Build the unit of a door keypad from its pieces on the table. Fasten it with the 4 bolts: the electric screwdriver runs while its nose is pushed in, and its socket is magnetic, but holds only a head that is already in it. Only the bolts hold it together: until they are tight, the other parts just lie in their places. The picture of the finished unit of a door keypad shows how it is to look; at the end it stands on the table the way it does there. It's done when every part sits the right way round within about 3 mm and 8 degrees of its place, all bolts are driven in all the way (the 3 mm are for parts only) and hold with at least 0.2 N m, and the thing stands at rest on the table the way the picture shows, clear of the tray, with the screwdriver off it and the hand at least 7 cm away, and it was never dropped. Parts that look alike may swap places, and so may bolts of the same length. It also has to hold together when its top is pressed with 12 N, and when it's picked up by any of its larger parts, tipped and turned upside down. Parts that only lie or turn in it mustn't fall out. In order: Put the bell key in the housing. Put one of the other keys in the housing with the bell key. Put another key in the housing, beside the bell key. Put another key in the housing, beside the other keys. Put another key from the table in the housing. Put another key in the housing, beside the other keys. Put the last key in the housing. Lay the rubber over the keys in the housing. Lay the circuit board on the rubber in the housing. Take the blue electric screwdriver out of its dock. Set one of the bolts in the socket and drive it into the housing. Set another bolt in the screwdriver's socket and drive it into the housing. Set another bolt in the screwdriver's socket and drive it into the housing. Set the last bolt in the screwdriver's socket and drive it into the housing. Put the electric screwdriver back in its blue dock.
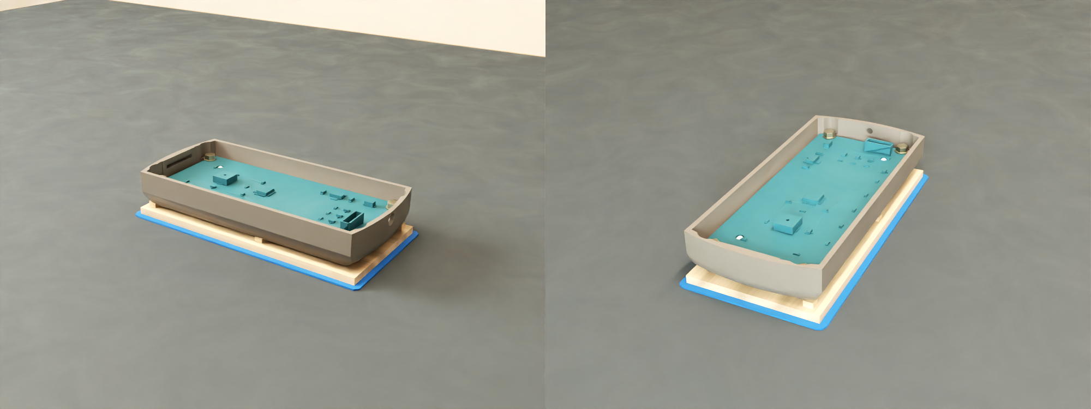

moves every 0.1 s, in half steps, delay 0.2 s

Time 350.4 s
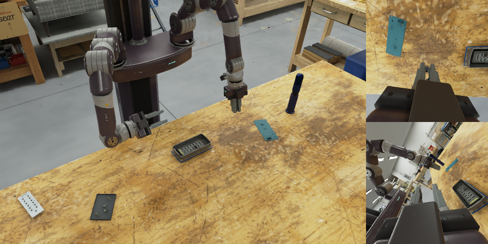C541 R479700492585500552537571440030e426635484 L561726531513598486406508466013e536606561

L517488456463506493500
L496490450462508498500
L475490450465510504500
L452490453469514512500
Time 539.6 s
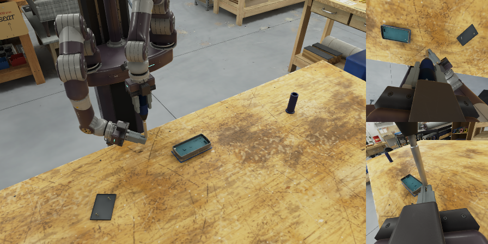C541 R460721478595530489489500401003e405635479 L460680479500600500415500448037e468586537

R500498503
hold
R495496504
R477490501
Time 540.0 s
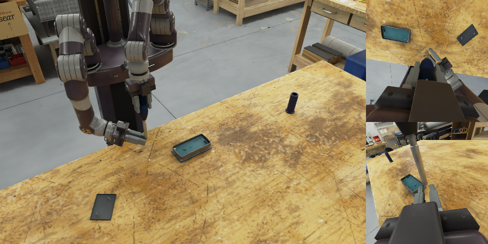C541 R460721478595530489489500401016e405636479 L460680478500600500415500448037e468586537

R465488497506500502500
R472492495520504507500 L500496503
R485498494529506511500
R493500493532508511500
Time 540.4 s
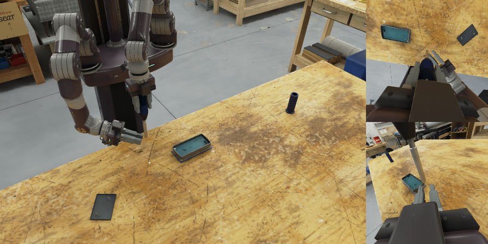C541 R454719478595531490488504401016e400634478 L460680479500600499415500448037e468586537

R495502489533512512510 L508496506
R494502484532514513500 L522500514
R492502480531514512500 L544504521
R492502480529516511500 L569512530
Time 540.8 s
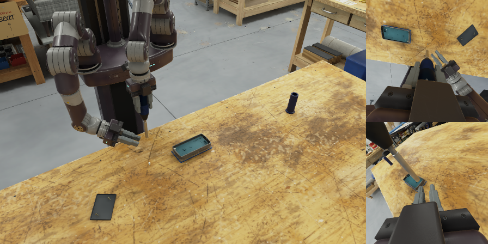C541 R453720476591540492481524405016e399628477 L461680479500600499415500448037e468586537

R494504478529518511500 L586520535
R493504475528520513500 L592526539
R490504476528522513500 L590528540
R490504476526522511500 L590530540
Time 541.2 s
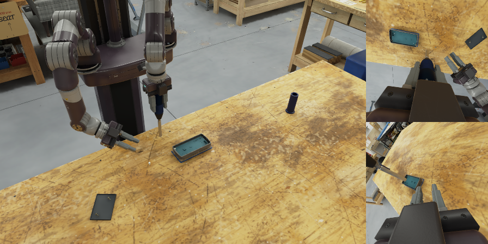C541 R451721470586551491465544418026e400623477 L477685485500600499415499448037e475584539

R490504473525524510500 L591532538501498498500
R490504473525526510500 L594534538
R489504475523526509500 L595534536
R487504473523526509500 L595536536
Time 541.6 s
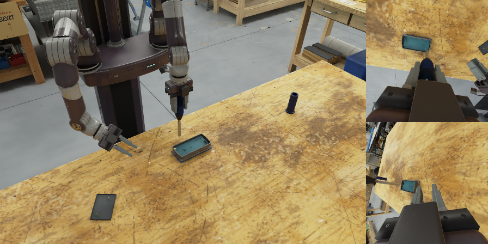C541 R449722465580559488450555433026e401620476 L494691492500600499415499447037e485584540

R487506473521528508500 L590536535
R487504471521528508500 L583538535
R485504472521530508500 L574536534
R484502471520530507500 L556532525
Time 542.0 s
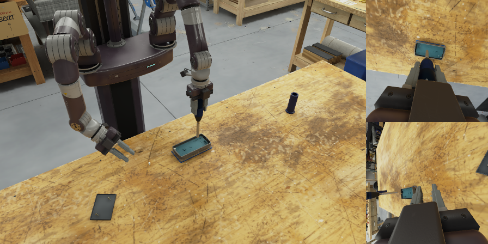C541 R446724458572567483433561458026e402617476 L516701500500600500415500447037e497588540

R484502471518530506500 L533524516
R483504473518532506500 L514510508
R481504474516532504500
R481504474516532504500 L499496502
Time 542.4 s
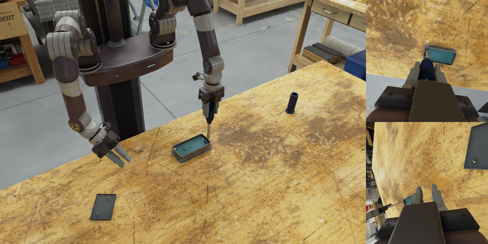C541 R443725451565573478424562484026e402615476 L526708504500600500415500447037e505593539

R483504473516532504500
R483504473515534503500
R483504473514534505500
R481504474514534505500
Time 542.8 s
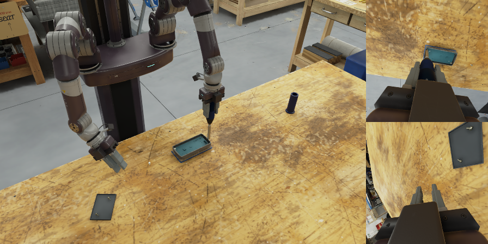C541 R439726445556578473421560511026e403613475 L526708504500600500415500447037e506594539

R481504474513534502500
R479506478512534501500
R477506484510534503500
R474506489510536503500
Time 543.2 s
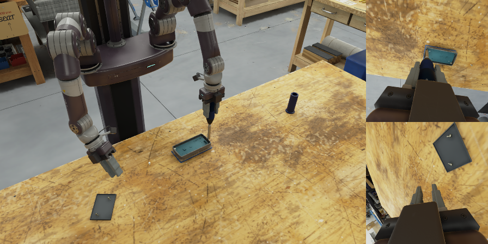C541 R435728439547582468426556537026e404613475 L527708504500600500415500447037e506594539

R473508493510536503500
R474510496510534503500
R474510496510534503500
R472508497510536503500
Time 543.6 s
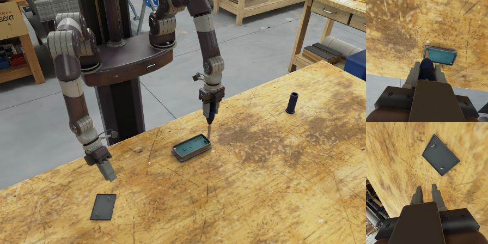C541 R429730436537586465438551560026e405613474 L526708504500600500415500447037e506594539

R474506499509536501500
R476506500510536503500
R477506501510534503500
R480506503512534501500
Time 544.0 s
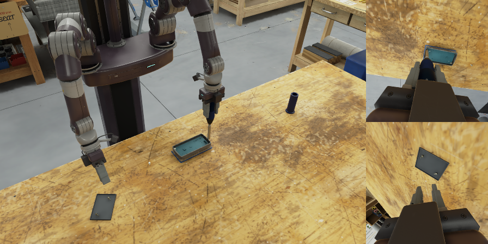C541 R425732435528589463454546576026e405613474 L526708504500600500415500447037e506594539

R482506504512534501500
R485506504514534500500
R488508503514534500500
R492510501514534500500
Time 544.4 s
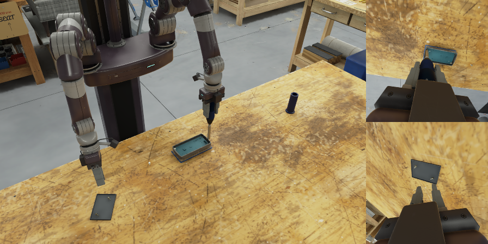C541 R420734436517592465475538589026e406614474 L526708504500600500415500447037e506594539

R497510498515532503500
R503514492517528507500
R510518493517526507500
R510516493514530505500
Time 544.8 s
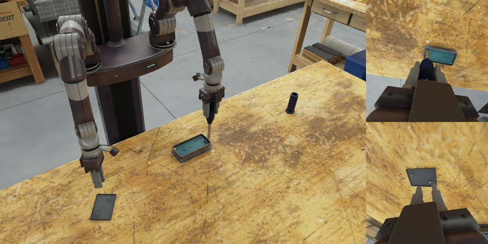C541 R419737435507596474500526597026e408615473 L526708504500600500415500447037e506594539

R509512494510534503500
R508510496509534501500
R509510494507536500500
R509512494506536499500
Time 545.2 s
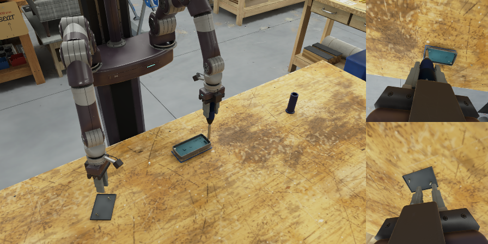C541 R421740434499599484522516596026e412621474 L527708504500600500415500447037e506594539

R512516494507534497500
R515518493510534497500
R517520493513534495500
R517520497513532492500
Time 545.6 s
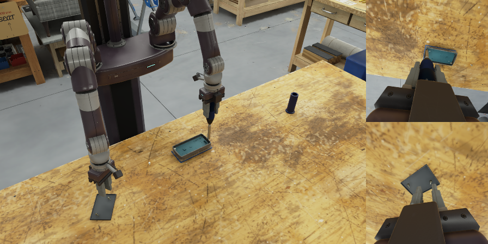C541 R423744432497599490547510588026e415626472 L526708504500600500415500447037e506594539

R514522498510528493500
R510526497505518496500
R507526497501508498500
R503514500
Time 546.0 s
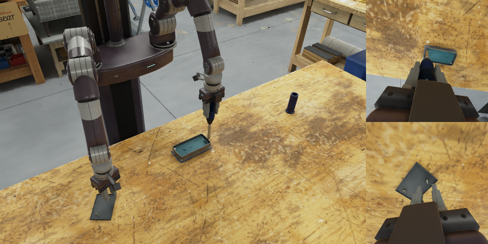C541 R427749430499600500566500575026e416633470 L526708504500600500415500447037e506594539

hold
hold
hold
hold
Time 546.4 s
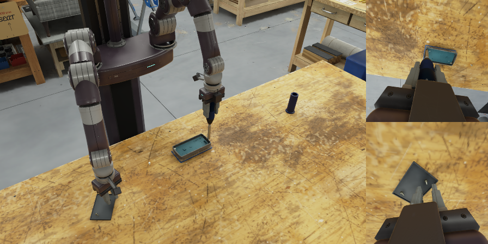C541 R428752430500600500567500574026e416638469 L526708504500600500415500447037e506594539

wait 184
R504492508501488498500
R508488516501472498500
R517486524500464500500
R524486532500464500524
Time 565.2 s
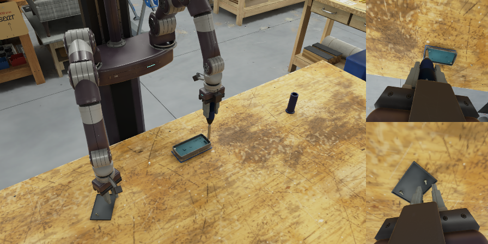C541 R428751431500600501562499578026e416637469 L526708504500600500415500447037e506594539

R531488542500464500500
R535492550500464500500
R544492556500464500500
R547492561502464501500
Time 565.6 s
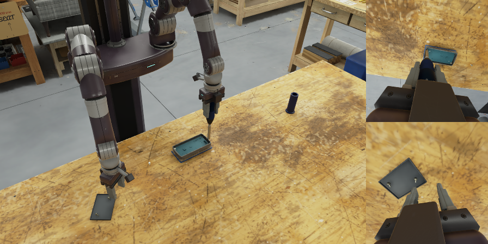C541 R434749438500600500538500592050e420632472 L526708504500600500415500447037e506594539

R548492564503464500500
R551494566501464498500
R550496568501466498500
R548498564500466500500
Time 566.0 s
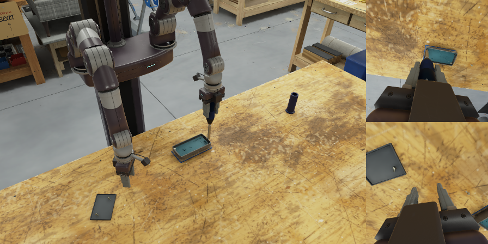C541 R443748449500600501515500599050e428628477 L527708504500600500415500447037e506594539

R546502560500464500500
R542502555501464498500
R535504550503464500500
R533504543503464500500
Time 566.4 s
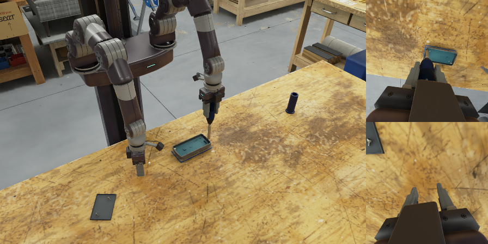C541 R454748464500600500485500599050e437626485 L527708504500600500415500447037e506594539

R529506535501464498500
R521508525500466500500
R511512515500472500500
R504514508501482498500
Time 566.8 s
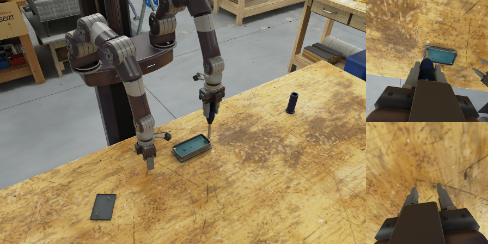C541 R461750473500600501459499591050e443626490 L527708504500600500415500447037e506594539

R500516503501492498500
R500514500
R500508497
R502500494
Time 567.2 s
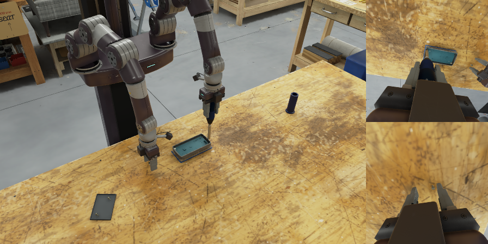C541 R462753474500600501449499586050e445630491 L527708504500600500415500447037e506594539

R503498495
R503498495
R502498494
R502498494
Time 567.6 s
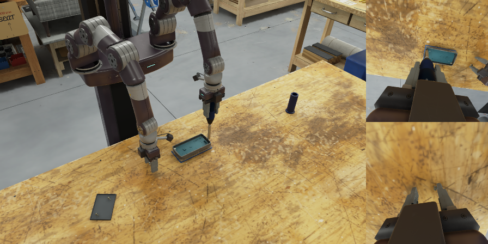C541 R463754473500600501449499586050e445631490 L527708504500600500415500447037e506594539

R502494497
R501488498
R500488500
hold
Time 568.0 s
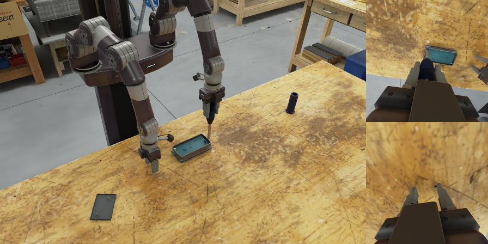C541 R464753472500600502449498586050e445631490 L527708504500600500415500447037e506594539

hold
hold
R497498500
hold
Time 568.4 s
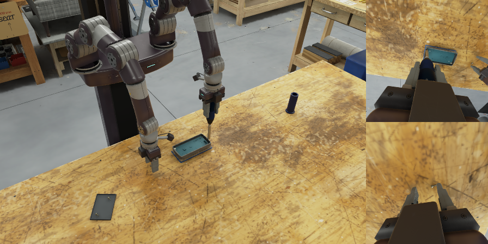C541 R464752472500600501449499586050e445630490 L527708504500600500415500447037e506594539

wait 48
R499496502500494500476
R499494502500480500500
R498490503500468500500
R497490505500464500500
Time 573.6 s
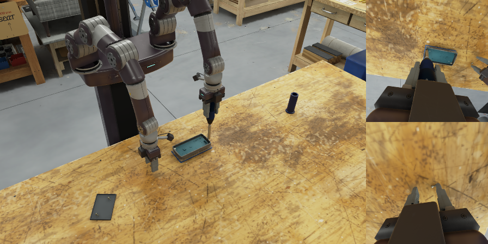C541 R464752472500600502448499585030e445630490 L527708504500600500415500447037e506594539

R498490506498462499500
R497492508500462500500
R496492509500464500500
R494494508500464500500
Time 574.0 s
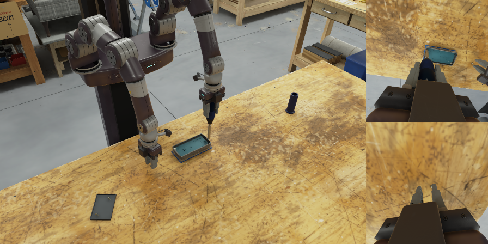C541 R464750472500600501428499569026e445628491 L527708504500600500415500447037e506594539

R494494508500464500500
R493494510500464500500
R495496511500464500500
R495496511500464500500
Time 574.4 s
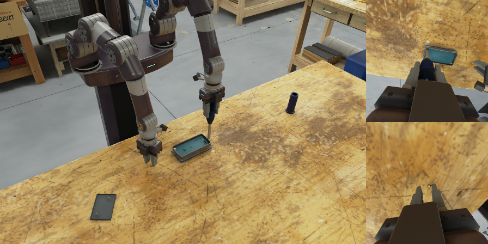C541 R463749474500600501412499547026e445627491 L527708504500600500415500447037e506594539

R495496511500464500500
R493498510500464500500
R493502510500464500500
R493502510500464500500
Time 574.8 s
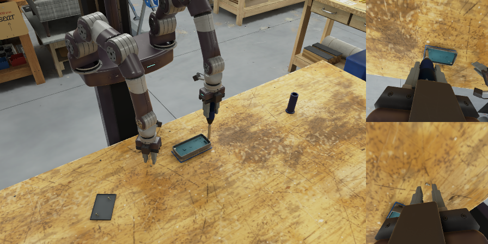C541 R462748476499600501402499521026e445625492 L527708504500600500415500447037e506594539

R496504509500464500500
R496504509500464500500
R494506508498464499500
R495506507498464499500
